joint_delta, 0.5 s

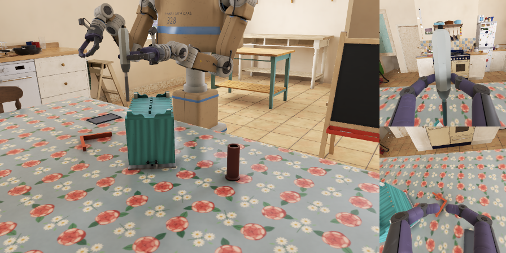R joints 31 -2 -19 112 30 -101 82, 525 -172 337, 64 20 -75, 8 -98 -19, 9, tips 0 -13 130, 0 13 130. L joints 16 -8 -7 98 10 -23 80, 620 217 374, 100 0 1, 0 -100 -2, 23, tips 0 21 145, 0 -19 146. Torso joints 605. Base. Camera 1268 1015 494, -72 -61 -33, -64 77 -1

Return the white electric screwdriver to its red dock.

R500500501499500501499501t500500500i500499500 L438580573533458709571485t500473487i500538479 B500500500
